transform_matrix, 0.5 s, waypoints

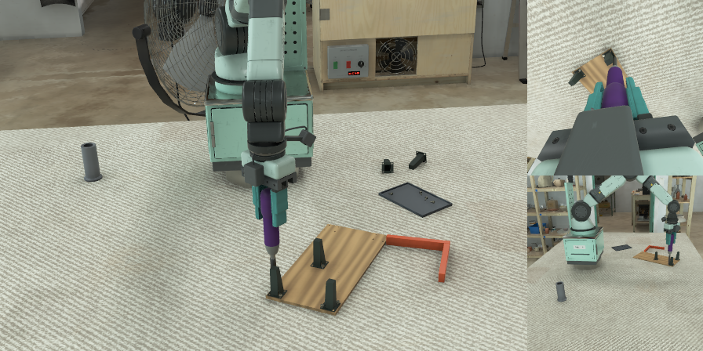R 557 10 170, 0 1 -100, -74 -67 -1, 35. Camera 1819 -7 840, -91 0 -42, 3 100 -4
matrix: 0.671 -0.742 0.004 0.557 -0.742 -0.671 0.007 0.010 -0.003 -0.007 -1.000 0.170; gripper: 0.035

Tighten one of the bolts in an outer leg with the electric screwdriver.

matrix: 0.671 -0.741 0.001 0.555 -0.741 -0.671 0.007 0.010 -0.005 -0.005 -1.000 0.165; gripper: 0.025
